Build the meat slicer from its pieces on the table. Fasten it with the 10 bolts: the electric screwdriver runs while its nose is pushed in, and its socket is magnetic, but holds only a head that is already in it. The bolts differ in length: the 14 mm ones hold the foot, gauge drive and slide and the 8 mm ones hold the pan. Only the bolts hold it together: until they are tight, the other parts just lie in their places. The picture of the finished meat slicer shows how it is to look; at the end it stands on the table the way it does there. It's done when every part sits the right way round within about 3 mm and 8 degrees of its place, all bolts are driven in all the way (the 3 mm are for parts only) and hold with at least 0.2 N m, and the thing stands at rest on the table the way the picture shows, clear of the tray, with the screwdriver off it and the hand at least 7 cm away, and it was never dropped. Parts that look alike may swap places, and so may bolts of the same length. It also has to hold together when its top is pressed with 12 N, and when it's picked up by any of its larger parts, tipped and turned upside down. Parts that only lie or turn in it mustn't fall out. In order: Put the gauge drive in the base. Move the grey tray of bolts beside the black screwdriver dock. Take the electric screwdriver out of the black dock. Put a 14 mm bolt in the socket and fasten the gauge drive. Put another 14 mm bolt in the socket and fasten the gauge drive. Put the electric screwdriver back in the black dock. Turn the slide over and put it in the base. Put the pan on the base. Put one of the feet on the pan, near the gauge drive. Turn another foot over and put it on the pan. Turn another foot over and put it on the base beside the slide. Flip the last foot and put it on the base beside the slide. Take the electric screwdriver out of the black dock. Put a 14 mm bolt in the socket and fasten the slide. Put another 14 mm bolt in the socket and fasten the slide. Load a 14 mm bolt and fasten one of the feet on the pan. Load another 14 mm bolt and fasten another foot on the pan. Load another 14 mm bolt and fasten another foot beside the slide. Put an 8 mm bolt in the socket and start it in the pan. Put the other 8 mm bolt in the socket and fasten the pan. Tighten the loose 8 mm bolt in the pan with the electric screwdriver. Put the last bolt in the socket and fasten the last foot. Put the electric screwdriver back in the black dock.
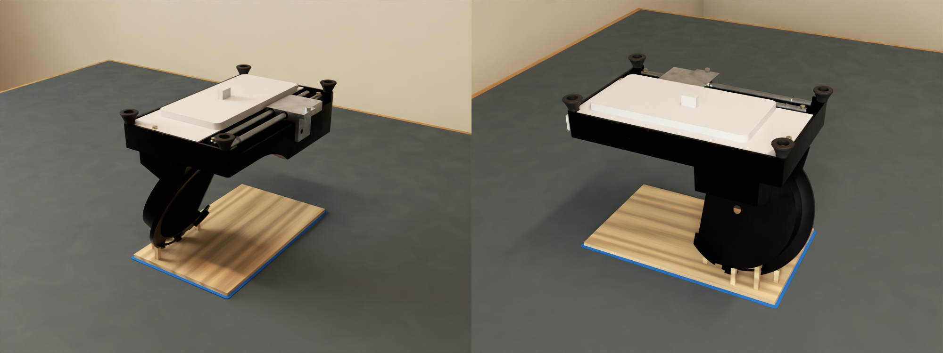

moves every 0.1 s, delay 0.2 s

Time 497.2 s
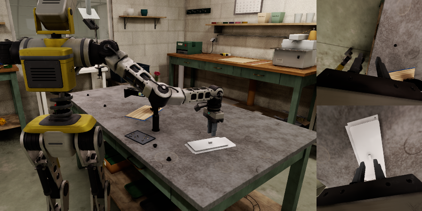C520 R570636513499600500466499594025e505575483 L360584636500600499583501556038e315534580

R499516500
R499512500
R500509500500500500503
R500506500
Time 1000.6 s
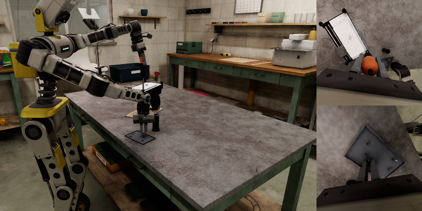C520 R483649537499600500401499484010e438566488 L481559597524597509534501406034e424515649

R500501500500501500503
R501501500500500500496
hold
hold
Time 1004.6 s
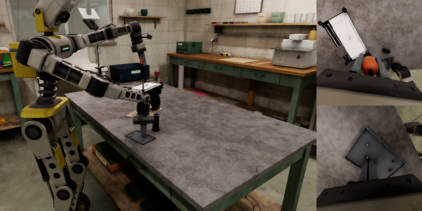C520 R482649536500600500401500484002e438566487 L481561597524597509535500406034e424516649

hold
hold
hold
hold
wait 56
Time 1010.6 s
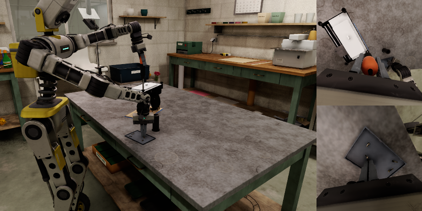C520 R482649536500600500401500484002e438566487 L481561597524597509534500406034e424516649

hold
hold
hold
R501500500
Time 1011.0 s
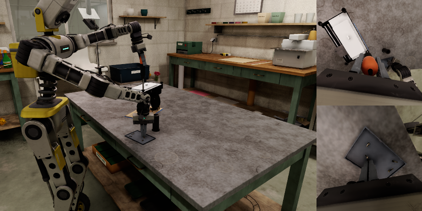C520 R482649536500600500401500484002e438566487 L481561597524597509534500406034e424516649

R501498500
R501494501
R500488501500501500500
R500484501500504500500
R499484500500509500500
R497487500500515500500
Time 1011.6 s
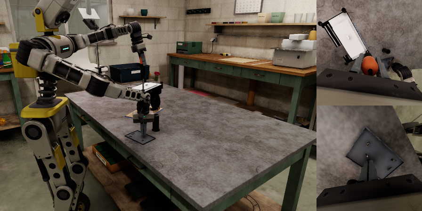C520 R482647536500600500401500484002e438565486 L481561597524597509534500406034e424516649

R496492499500522500500
R495496499500527501500e500497495
R494498499499529501500
R494497499499530501500
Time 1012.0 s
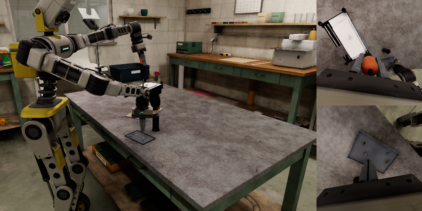C520 R481641536500600500400500507002e439563482 L481561597524597509534501406034e424516649

R493498499499530501500
R493498499498530501500
R493498499498530502500
R493497499498530503500 L501502500
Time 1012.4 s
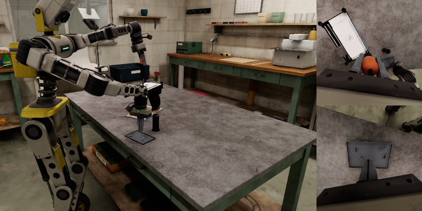C520 R478640535498600499414499550002e439563481 L481561597524597509534501406034e424516649

R493497498497530503500 L501498500
R493498499497529504500e500500501 L500493500
R493498500498528505500 L500487500
R492497500498528506500 L500479500
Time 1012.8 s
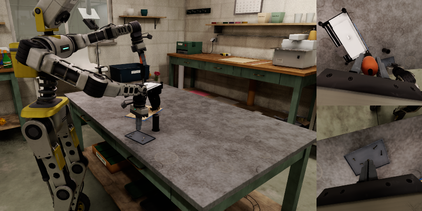C520 R475638535494600497445499584002e438564480 L481560597523597509534501406034e425515649

R491496500498528508500 L499476499
R491497500499528509500 L499479497e499488497
R491497500500528510500 L498485492
R492497500501527511500 L495493484
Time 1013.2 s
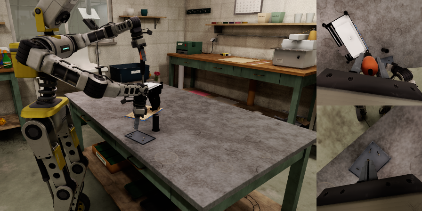C520 R472637535483599498485499599002e438565481 L481553597523597509534501406034e424513648

R492497501502526511500 L493503474
R492497502504526512500 L490512466
R493496502506526513500 L488517461
R493496502507525513500e494507486 L488518459e514500477
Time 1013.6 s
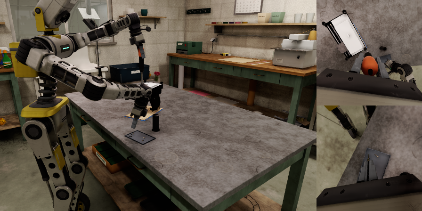C520 R468635535468594509527499596002e436567480 L479550590523597509534500406034e427510644

R493495503509524513500 L488519459
R494495504511524513500 L487519459
R495495504513523513500 L488519459
R496495505514523512500 L488520460
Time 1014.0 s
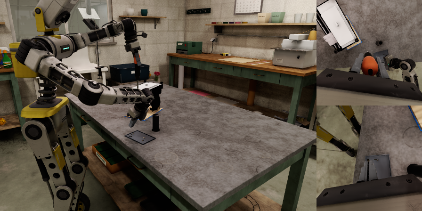C520 R465633536458584534562499579002e433571474 L474558572524597509534501406034e433511634

R496495505516522511500 L489520459e512504467
R497494504517521510500 L489520460
R498493504519521509500 L490518465
R499493504520521507500 L491515472
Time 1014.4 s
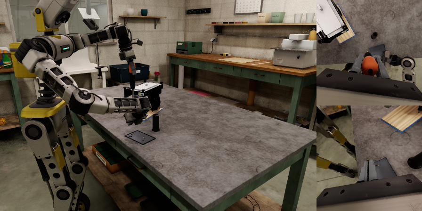C520 R463631538461566564585499552002e425578466 L469568554523597509534501406034e440513619

R499493503521520506500 L494509481
R500493502521518505500 L496504488
R500494502519516503500e472516496
R500494501516514502500 L500500499
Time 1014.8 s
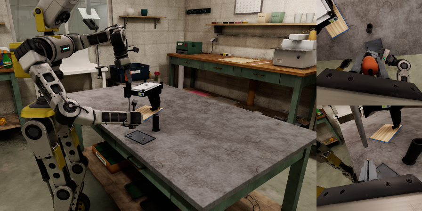C520 R463628540480539590597499522002e412586459 L465574542524597509534501406034e443516608

R500496500511509501500
R500498500507505501500
hold
R499500501501501500500
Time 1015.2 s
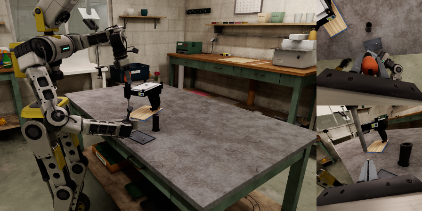C520 R463625540498516599600500502002e402592458 L465575540524597509534500406034e443516607

hold
R500500500
hold
hold
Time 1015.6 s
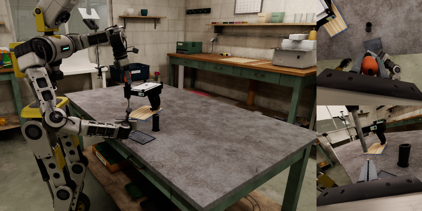C520 R463625540501512599600501499002e400593459 L465575540523597509534500406034e443516607

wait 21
L500500500
L500504500
L500509500
L500511500
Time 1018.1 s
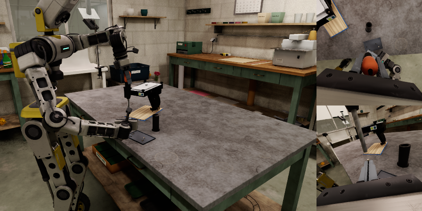C520 R463625540500513599600501500002e401593459 L465575540524597509534500406034e443516607

L500510500
L500506500
L500503500
L500502500
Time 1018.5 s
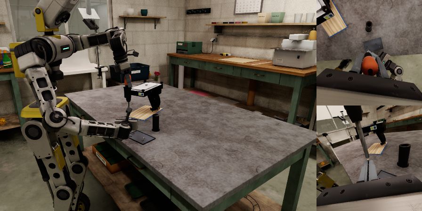C520 R463625540500513599600501500002e401593459 L465580540523597509534500406034e443519606

L499502500
hold
L500501500
L500501500
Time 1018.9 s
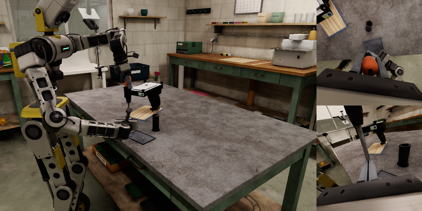C520 R463625540500513599600501500002e401593459 L465581540524597509534500406034e443520606

R500498500
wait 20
L499501500
L498501499
L498501499
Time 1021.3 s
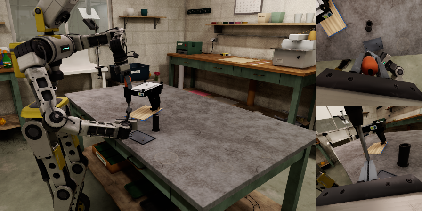C520 R463625540500513599600501500002e401593458 L465581540524597509534500406034e443520606

L498501499
hold
L500501500499501500500
L501501500499506500500
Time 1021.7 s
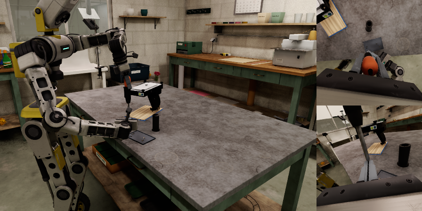C520 R463625540500513599600501500002e401593458 L465581540524597509534501406034e443520606

L502501500499511501500e499498505
L501501499500519500500
L500500498500525500500
L500500498500528500500
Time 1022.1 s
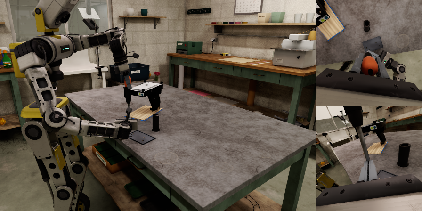C520 R463625540500513599600501499002e401593458 L465581540524597506522500403034e443519607

L500501498500528500500
L500501498500528500500
L500501498499528500500e499503512
L499501498500528500500
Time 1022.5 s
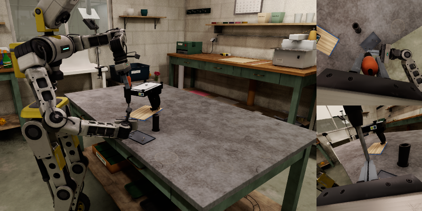C520 R463625540500513599600501500002e401594458 L465581539525597495480500402034e443520612

L499500498500528500500
L499501498500524500500
L499500499499516500500
L500501500499500500500
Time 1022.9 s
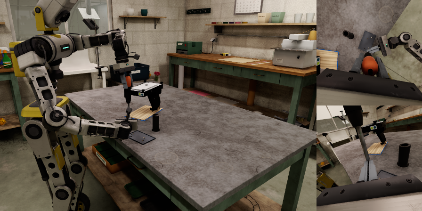C520 R463625540500513599600501500002e401593459 L465581538520597486442500419034e442522617

L501501501500485500500
L501501500500481500500e501495493
L501501501500485500500
L500501501500492500500
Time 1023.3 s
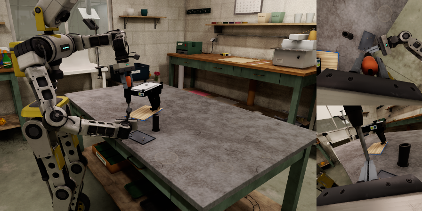C520 R463625540500513599600501500002e401593459 L465581538521597487446500416034e442522617

hold
L500501500
hold
hold
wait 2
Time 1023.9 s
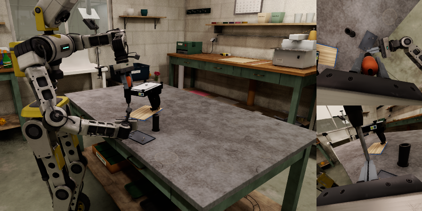C520 R463625540500513599600501500002e401593459 L465581538522597489455500411034e443521616

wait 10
L500501500499498500500
L500501500499493500500
L500501501500487500500
L500501501500480500500
L501501502500474500500
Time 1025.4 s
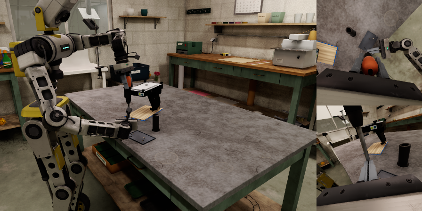C520 R463625540500513599600501500002e401593459 L465581539523597490462500408034e443521615

L500501502500471500500e501496488
L500501502500471500500
L500500502500472500500
L500500502500472500500
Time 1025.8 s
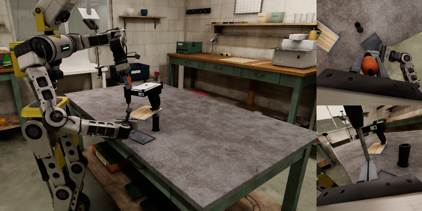C520 R463625540500513599600500500002e401593459 L465582539525597500500500400034e443520611

L499501502500471499500
L499501502500473499500e500498490
L499500502500478500500
L500500501500488500500
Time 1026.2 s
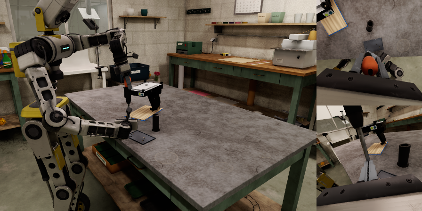C520 R463625540500513599600501500002e401593459 L465582540523597511542500409034e444520606

L500500499500505500500
L500501499500517500500
L500501499500518500500
L501501500500513500500
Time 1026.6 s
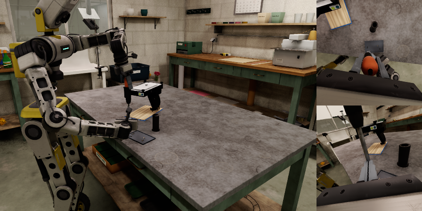C520 R463625540500513599600501500002e401593458 L465582540522597513548501412034e444520604

L501500499500507500500
L500500500
hold
hold
